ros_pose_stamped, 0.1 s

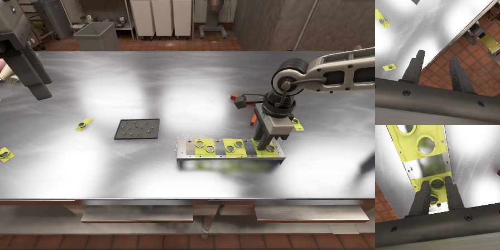R 432 -212 57, 0 0 -100, 100 1 0, 25. L 376 255 282, 0 0 -100, -87 -50 0, 42. Base. Head 0 45. Camera 121 0 436, 71 0 -71, 0 -100 0
right_pose: {position: {x: 0.4317, y: -0.2121, z: 0.0572}, orientation: {x: -0.703, y: -0.711, z: 0.002, w: 0.000}}
right_gripper: {position: 0.0252}
left_pose: {position: {x: 0.3757, y: 0.2550, z: 0.2821}, orientation: {x: -0.866, y: 0.501, z: -0.002, w: 0.000}}
left_gripper: {position: 0.0424}
base: {forward: 0.0000, left: 0.0000, turn_left: 0.000}
head: {pan: 0.002, tilt: 0.784}

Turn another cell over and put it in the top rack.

right_pose: {position: {x: 0.4317, y: -0.2131, z: 0.0571}, orientation: {x: -0.703, y: -0.711, z: 0.003, w: -0.001}}
right_gripper: {position: 0.0392}
left_pose: {position: {x: 0.3759, y: 0.2547, z: 0.2822}, orientation: {x: -0.866, y: 0.501, z: -0.002, w: 0.001}}
